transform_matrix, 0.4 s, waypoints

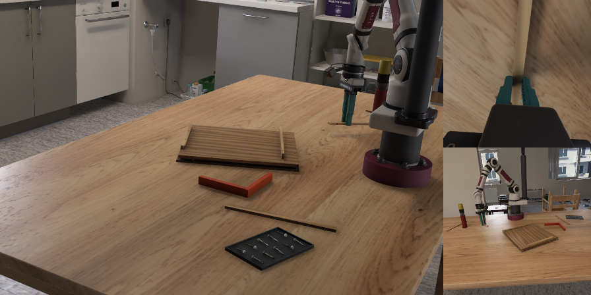R 228 -273 41, -1 5 -100, -70 71 4, 15. Camera -309 1557 567, 44 -84 -32, -87 -49 6
matrix: -0.716 -0.698 -0.009 0.228 -0.698 0.715 0.046 -0.273 -0.026 0.039 -0.999 0.041; gripper: 0.015

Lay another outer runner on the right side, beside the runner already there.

matrix: -0.890 -0.456 0.017 0.308 -0.407 0.810 0.423 -0.222 -0.206 0.370 -0.906 0.103; gripper: 0.000
